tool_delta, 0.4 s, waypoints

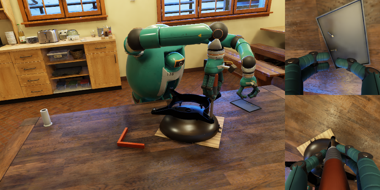R 256 350 746, 1 100 -1, -77 0 -63, 18, tips 0 -19 146, 12 16 146, -12 17 146. L 599 576 1133, 14 99 8, -99 15 -3, 11, tips 0 14 129, 12 -13 131, -12 -13 131. Base. Camera 614, -3 41 91, 100 8 0

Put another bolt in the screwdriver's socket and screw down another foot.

R500500504500500500485t500519492i500487495m500482493 L500500500500500500499t500500500i500500500m500499500 B500500500
